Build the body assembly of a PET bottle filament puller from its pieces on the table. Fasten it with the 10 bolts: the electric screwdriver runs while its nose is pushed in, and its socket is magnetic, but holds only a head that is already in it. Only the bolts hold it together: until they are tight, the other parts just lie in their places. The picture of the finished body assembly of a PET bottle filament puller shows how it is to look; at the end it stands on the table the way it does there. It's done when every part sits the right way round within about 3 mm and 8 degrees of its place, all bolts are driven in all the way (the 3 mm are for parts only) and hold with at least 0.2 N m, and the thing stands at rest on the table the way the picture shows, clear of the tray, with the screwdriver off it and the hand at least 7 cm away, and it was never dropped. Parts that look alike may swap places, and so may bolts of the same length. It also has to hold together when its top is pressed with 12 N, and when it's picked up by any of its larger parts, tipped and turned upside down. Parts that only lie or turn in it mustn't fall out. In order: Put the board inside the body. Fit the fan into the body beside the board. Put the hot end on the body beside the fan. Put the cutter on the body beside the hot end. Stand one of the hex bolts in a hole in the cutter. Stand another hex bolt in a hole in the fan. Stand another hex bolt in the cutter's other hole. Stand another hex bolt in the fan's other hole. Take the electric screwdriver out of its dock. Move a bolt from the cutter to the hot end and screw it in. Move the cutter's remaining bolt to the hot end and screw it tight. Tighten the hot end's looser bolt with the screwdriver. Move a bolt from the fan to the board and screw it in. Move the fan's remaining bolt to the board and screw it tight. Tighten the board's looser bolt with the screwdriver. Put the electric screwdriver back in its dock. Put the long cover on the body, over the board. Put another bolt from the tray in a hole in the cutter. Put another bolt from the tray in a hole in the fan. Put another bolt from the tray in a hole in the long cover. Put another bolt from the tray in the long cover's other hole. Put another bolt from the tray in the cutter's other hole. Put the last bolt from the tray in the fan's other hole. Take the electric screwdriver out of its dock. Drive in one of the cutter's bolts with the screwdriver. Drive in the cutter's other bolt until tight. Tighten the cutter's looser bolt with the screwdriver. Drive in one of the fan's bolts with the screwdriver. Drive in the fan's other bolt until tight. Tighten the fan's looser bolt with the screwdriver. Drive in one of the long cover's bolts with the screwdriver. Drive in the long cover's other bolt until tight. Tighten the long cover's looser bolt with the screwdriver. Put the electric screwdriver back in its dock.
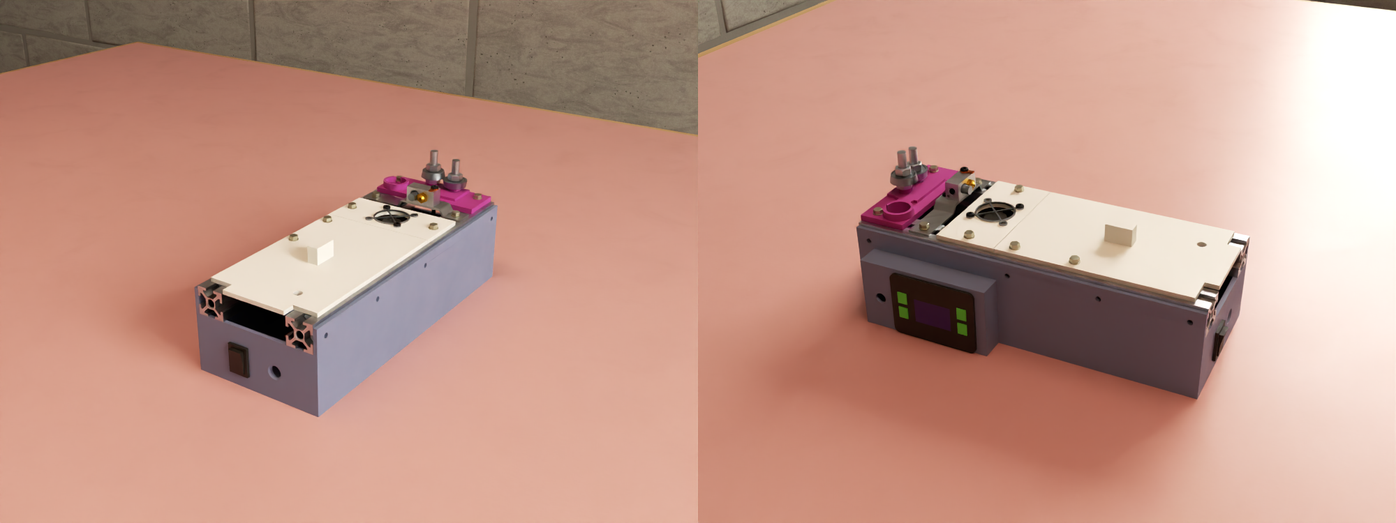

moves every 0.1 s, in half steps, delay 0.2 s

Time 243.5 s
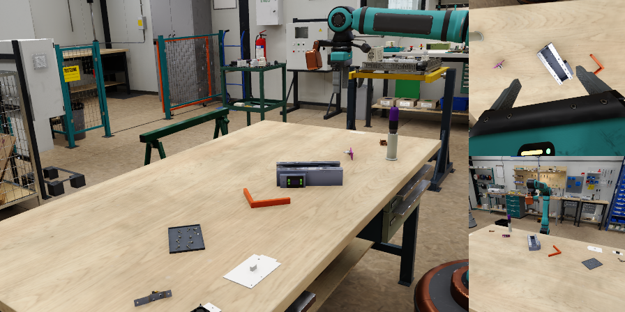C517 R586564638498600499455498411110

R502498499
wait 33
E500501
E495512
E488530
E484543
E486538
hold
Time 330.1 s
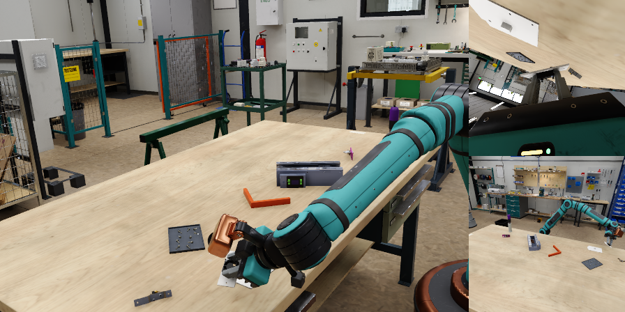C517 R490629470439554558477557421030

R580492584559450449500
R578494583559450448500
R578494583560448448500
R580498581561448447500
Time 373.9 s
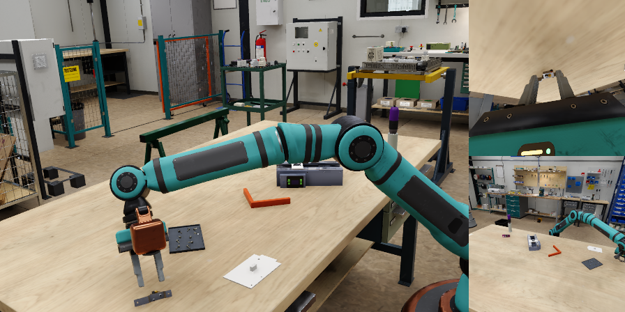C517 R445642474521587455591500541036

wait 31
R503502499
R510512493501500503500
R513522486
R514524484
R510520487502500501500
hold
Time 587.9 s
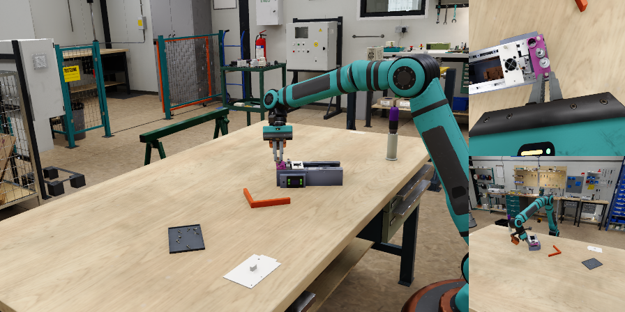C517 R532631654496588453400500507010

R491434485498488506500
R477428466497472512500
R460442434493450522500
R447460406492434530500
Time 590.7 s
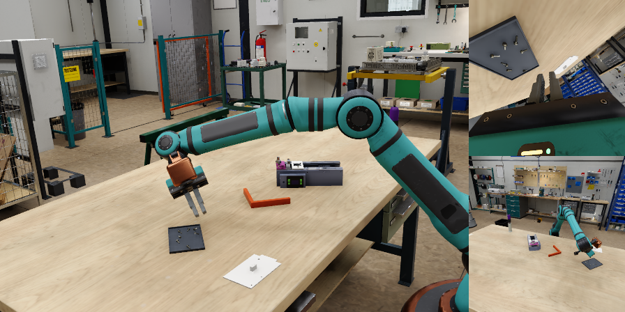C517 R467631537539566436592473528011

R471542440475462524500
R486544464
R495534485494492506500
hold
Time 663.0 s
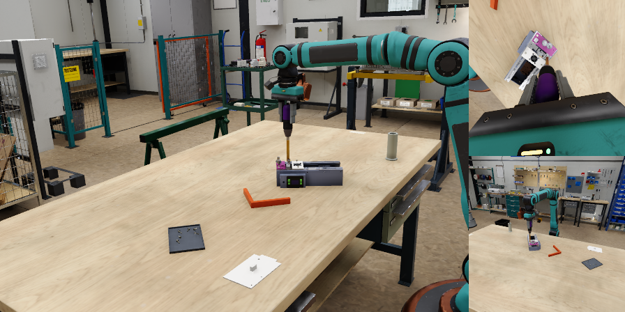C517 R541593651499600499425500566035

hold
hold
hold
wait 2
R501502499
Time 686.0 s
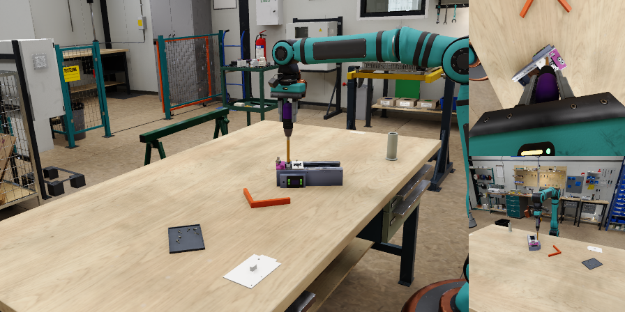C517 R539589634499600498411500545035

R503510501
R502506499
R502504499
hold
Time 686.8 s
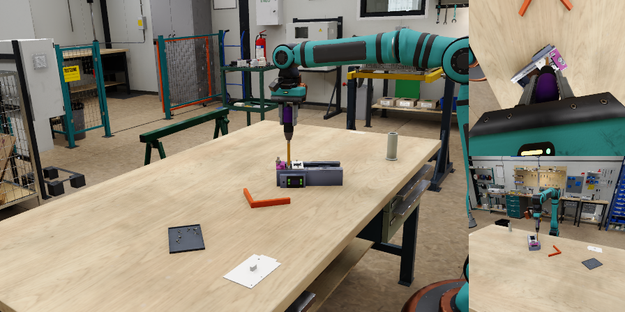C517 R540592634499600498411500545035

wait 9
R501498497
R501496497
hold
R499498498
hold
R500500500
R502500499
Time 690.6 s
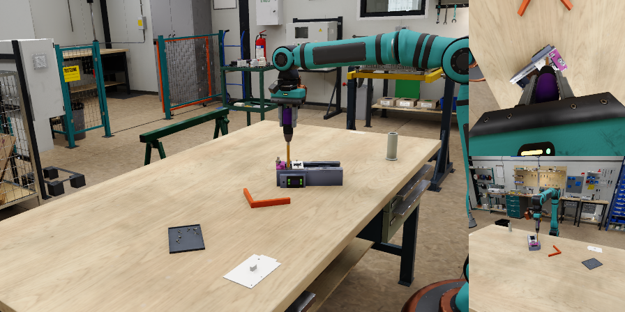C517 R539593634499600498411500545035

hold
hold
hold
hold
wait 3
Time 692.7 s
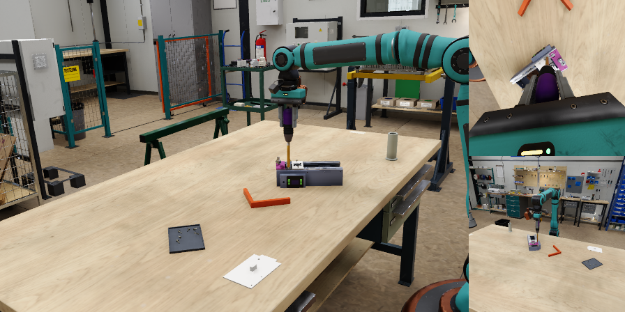C517 R540593634499600498411500545035

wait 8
R504500498
R504502498
R503504496
R501506497
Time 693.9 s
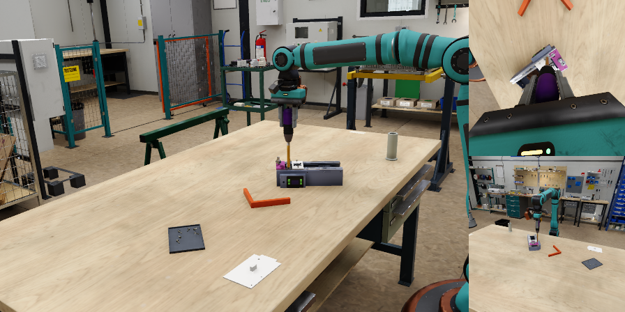C517 R540593634499600498411500545035

hold
R502504499
R502504499
hold
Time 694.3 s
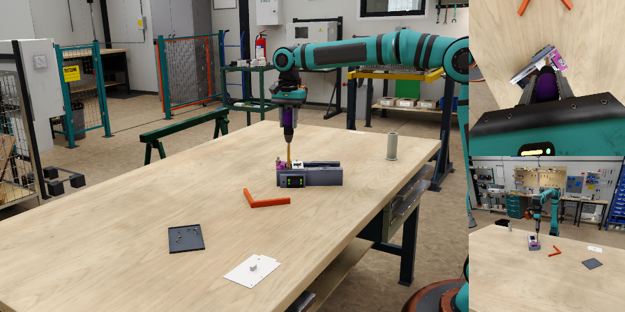C517 R540594634498600499411499545035

hold
hold
hold
R502504499
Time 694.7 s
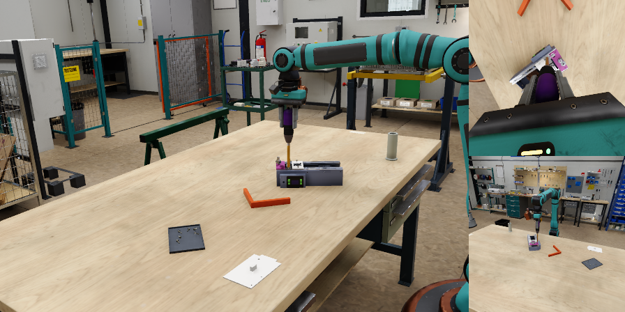C517 R540594634498600498411499545035

hold
hold
hold
R502504499
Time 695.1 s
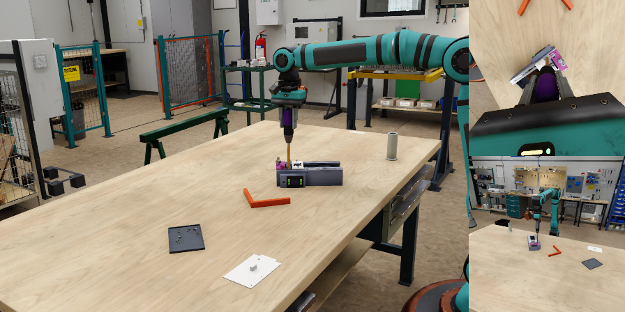C517 R540594634498600498411499545035

hold
hold
R502504499
hold
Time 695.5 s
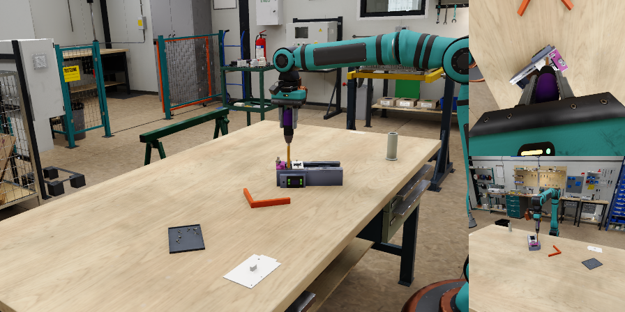C517 R540594634498600498411499545035

hold
R502504499
hold
hold
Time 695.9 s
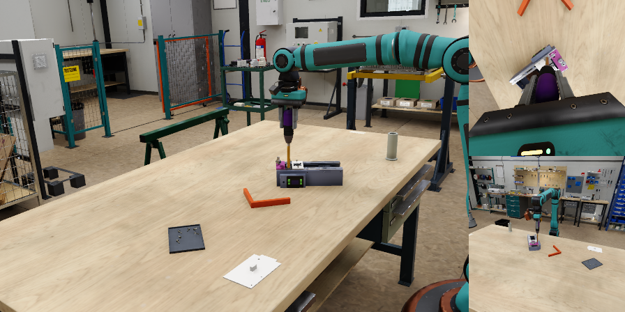C517 R540595634498600498411499545035

hold
hold
R499504498
hold
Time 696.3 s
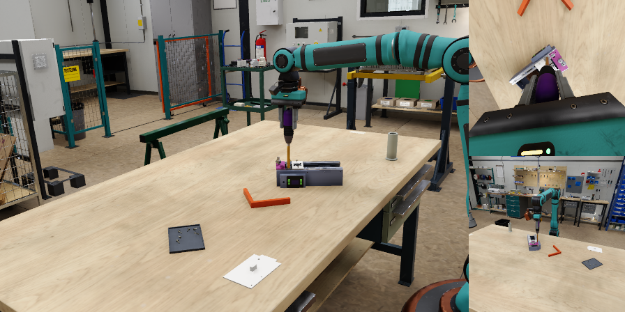C517 R540595634498600498411499545035

R501504497
hold
hold
hold
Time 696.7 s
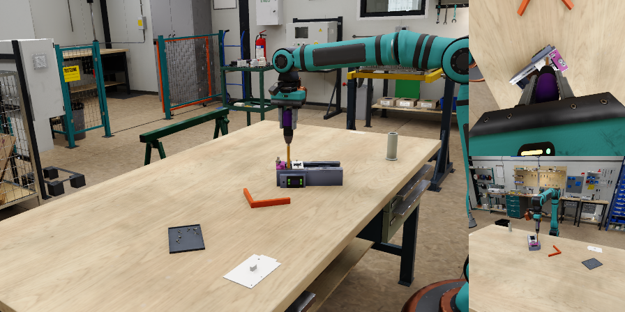C517 R540595634499600498411500545035

hold
R502504499
hold
hold
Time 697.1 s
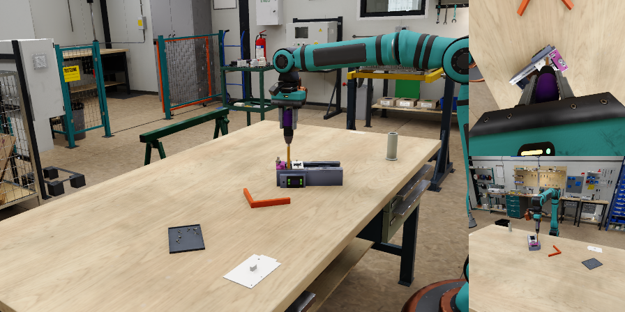C517 R540595634499600498411499545035

hold
R500504500
hold
R502504499
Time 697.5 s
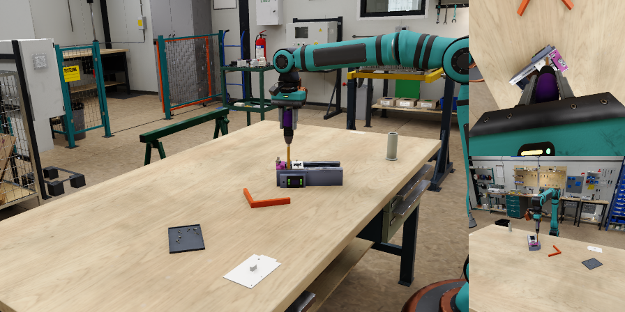C517 R540595634498600498411499545035

hold
hold
hold
hold
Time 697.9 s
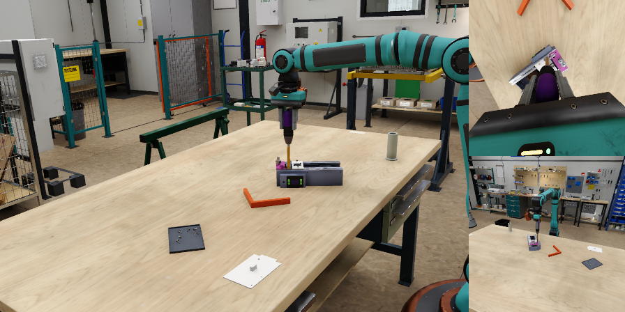C517 R540595634498600498411499545035

hold
hold
hold
hold
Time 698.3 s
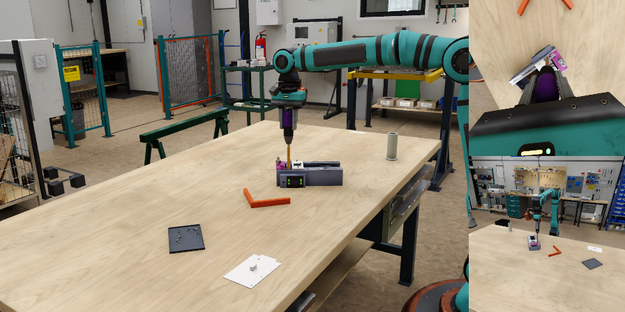C517 R540595634498600498411499545035

hold
hold
hold
hold
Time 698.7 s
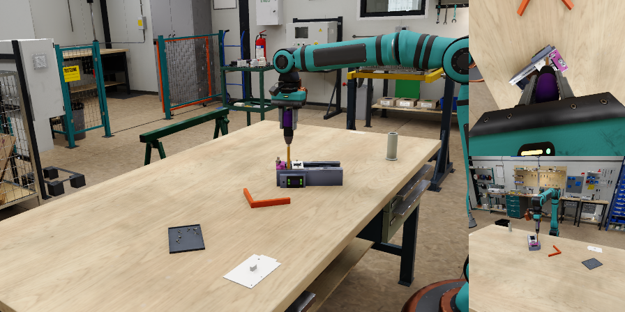C517 R540595634498600498411499545035

hold
hold
hold
hold
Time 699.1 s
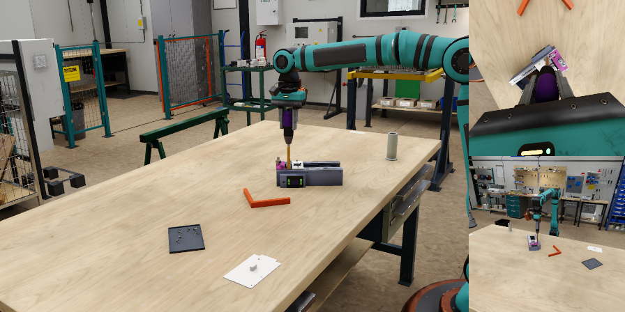C517 R540595634498600498411499545035

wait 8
R502502499
R502500499
R501496497
R501494497502496499500
R501482497502492499500
R504442498
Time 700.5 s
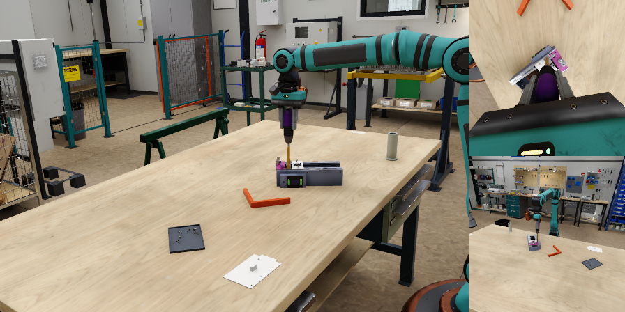C517 R540595634498600498411499545035

R504408503
R503406507500504500500
R501438522500510500500
R503474543500522500500
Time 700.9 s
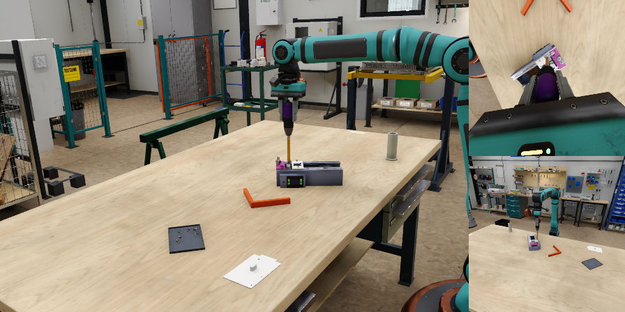C517 R540585634499600499409499542035

R507498564500532500500
R509518577500538500500
R507532573500536500500
R506536554501526502500
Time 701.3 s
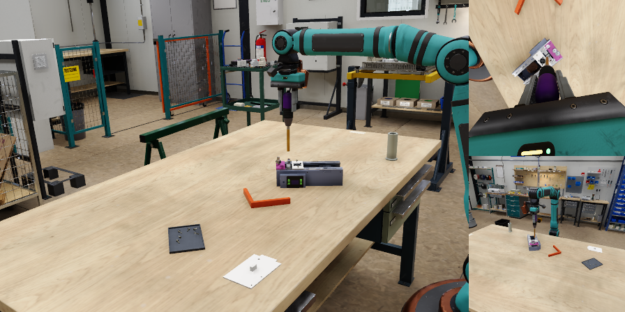C517 R540581642499600499416500554035

R505532529503516500500
R503518510
hold
R500498497500500500500
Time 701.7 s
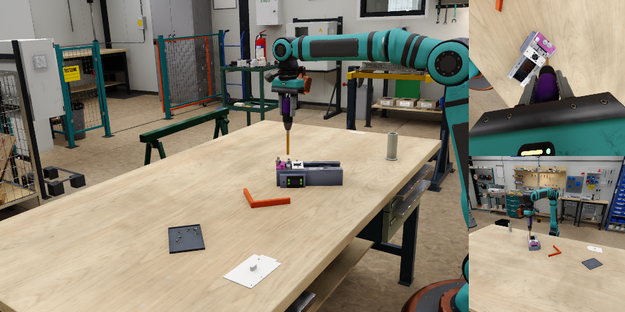C517 R541588652498600499425499566035

hold
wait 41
R502498496
R502502496
R502506496
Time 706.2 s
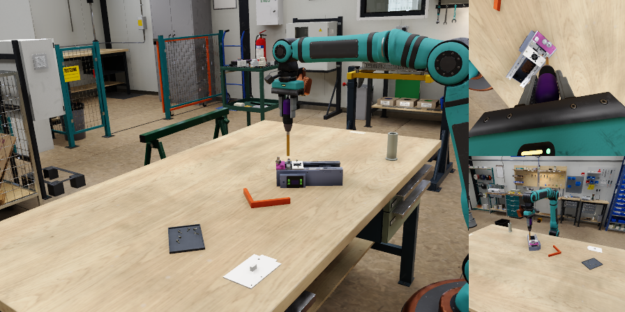C517 R541588652499600499425500566035

R500508497
R500508497
R499508499
R500508497
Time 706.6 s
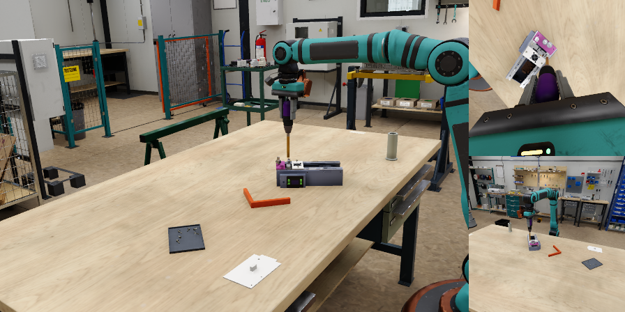C517 R541590651499600499425500566035

R500508497
R502508496
R502504496
R500504497
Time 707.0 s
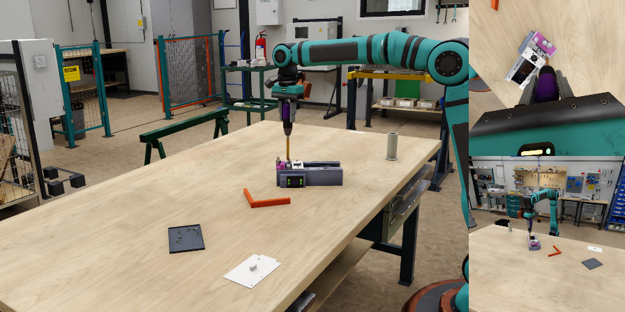C517 R541593651499600499425499566035

R500502497
R501502499
R503502497
hold
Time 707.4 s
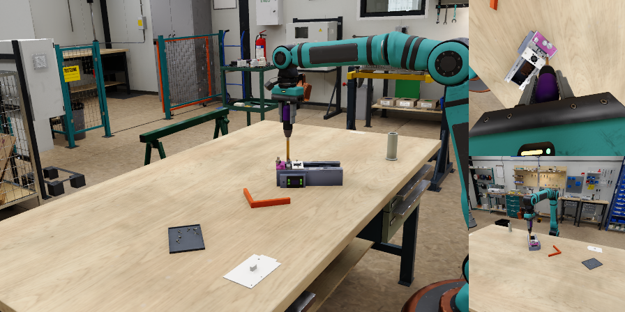C517 R541594651499600499425500566035

R502502496
hold
hold
hold
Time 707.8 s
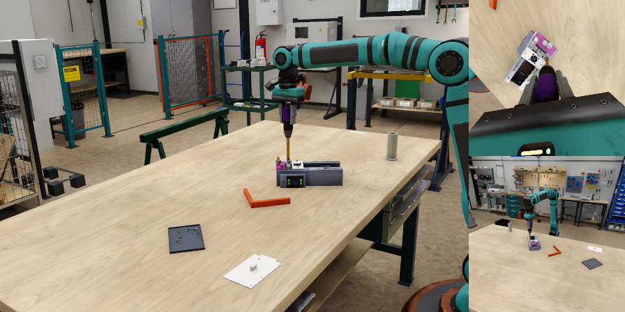C517 R541594651498600500425499566035

hold
hold
hold
hold
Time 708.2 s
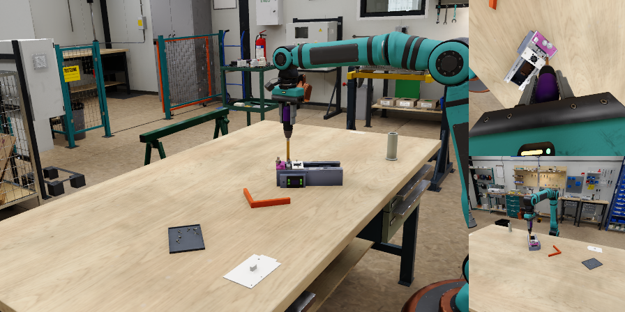C517 R541595651498600500425499566035

R501502499
hold
hold
R500502497
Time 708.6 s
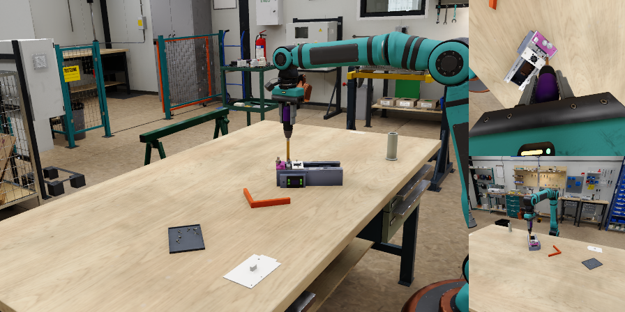C517 R541595651498600500425499566035

R500504497
hold
hold
hold
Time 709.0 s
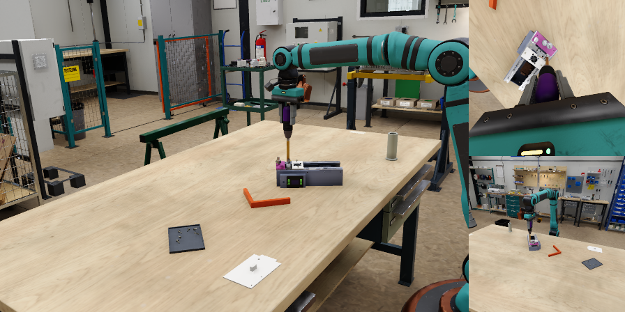C517 R541595651499600500425499566035

hold
hold
R500504497
hold
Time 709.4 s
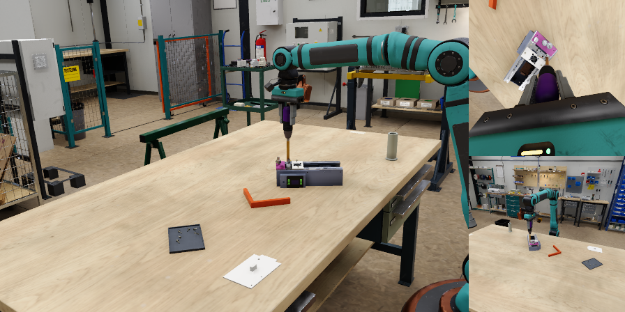C517 R541595651499600499425499566035

hold
hold
hold
hold
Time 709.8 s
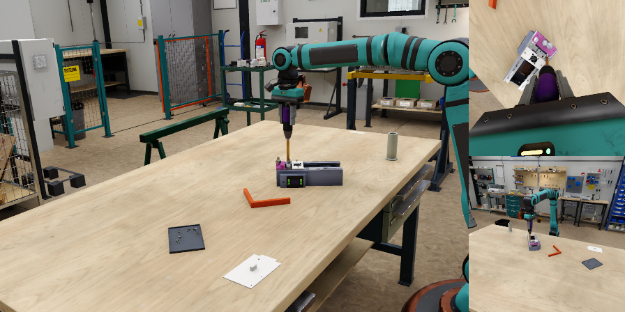C517 R541595651499600500425499566035

R501504499
hold
hold
hold
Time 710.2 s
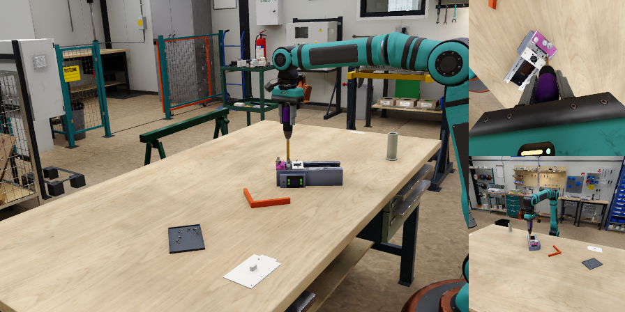C517 R541595651499600499425499566035

hold
hold
hold
hold
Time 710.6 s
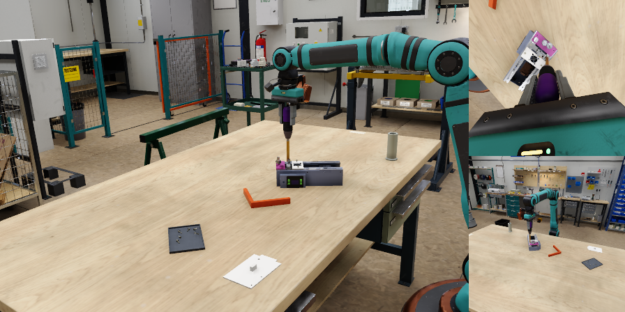C517 R541595651499600499425499566035

hold
hold
hold
hold
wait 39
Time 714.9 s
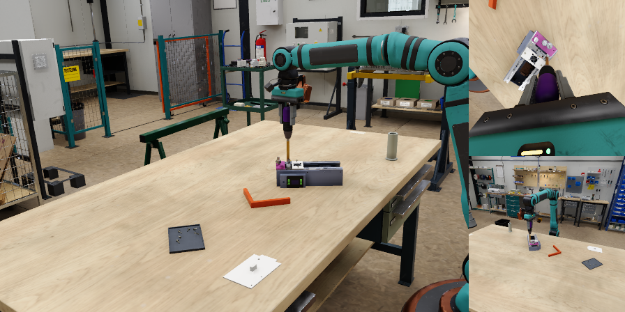C517 R541595651499600499425499566035

hold
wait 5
R500500497
R500498497
R500496497500498500500
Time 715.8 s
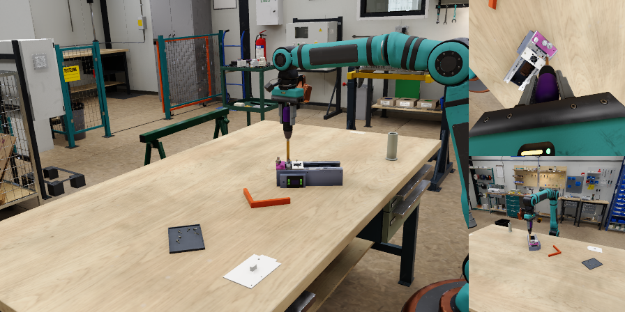C517 R541595651499600499425499566035

R500492497499494501500
R500460497499492501500
R502420496
R504402489501496502500
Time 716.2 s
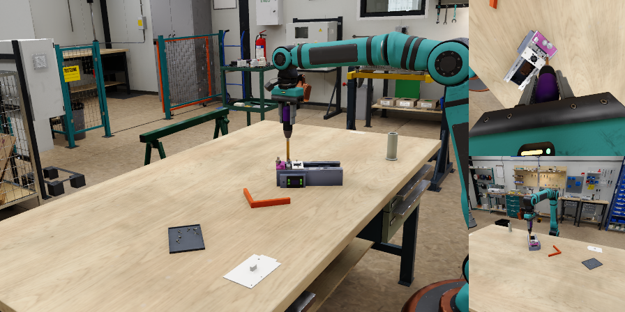C517 R541595651499600499424500565035

R507422481500494500500
R515460462500486500500
R526486440499478498500
R534506420500474500500
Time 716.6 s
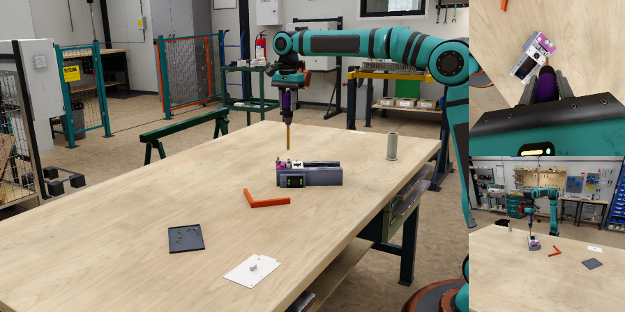C517 R541581649498600499422499562035

R536520413500472500500
R528532429500476500500
R518536456500484500500
R508528482
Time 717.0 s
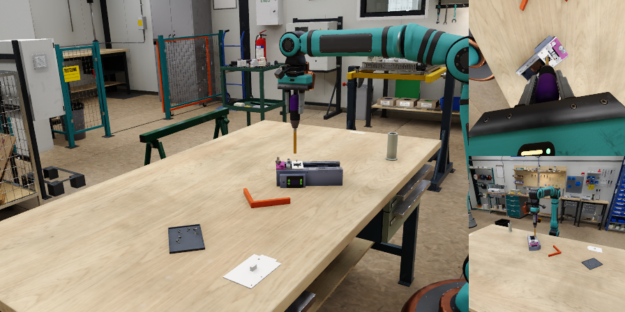C517 R547583637499600499413499549035

R503514494
hold
hold
hold
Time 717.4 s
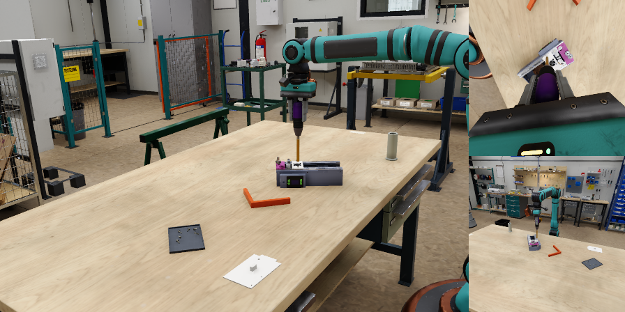C517 R548588633499600499411499545035

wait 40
R501502497
R501512497
R501520497
R501518497
R501514497
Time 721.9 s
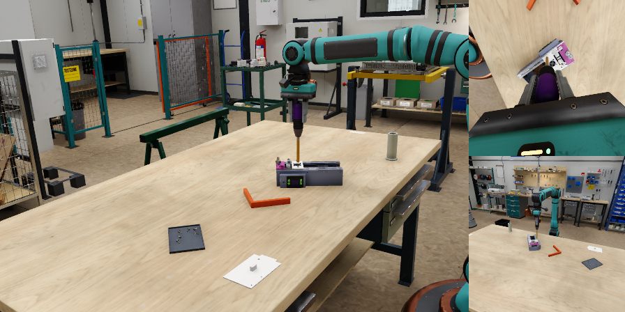C517 R548590633499600499411499545035

R501508497
R501504497
hold
R499498498
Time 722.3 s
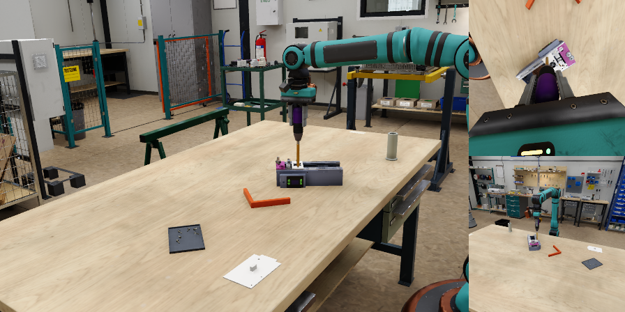C517 R548593633499600499411499545035

hold
hold
hold
hold
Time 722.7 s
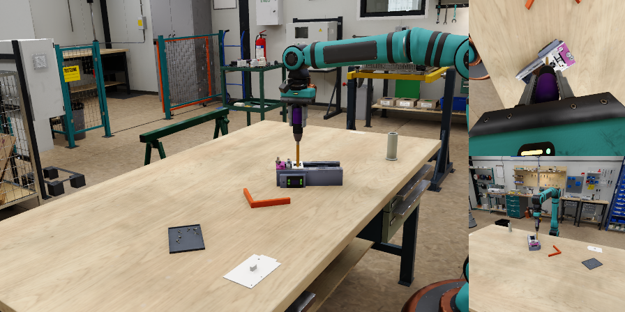C517 R548593633499600499411499545035

hold
hold
hold
hold
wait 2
